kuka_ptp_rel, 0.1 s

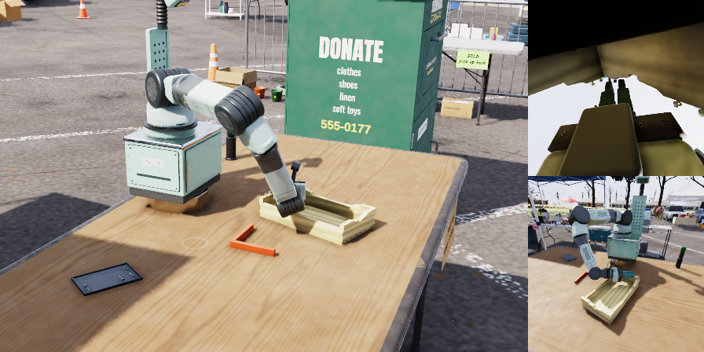R joints 33 84 30 100 33 64 23, 336 122 81, -36 93 -10, -93 -36 0, 10. Camera 987 -1631 770, -37 87 -34, 92 39 2

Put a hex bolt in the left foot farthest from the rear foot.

PTP_REL {A1 0.24, A2 -0.70, A3 0.05, A4 0.30, A5 0.03, A6 0.36, A7 0.26}
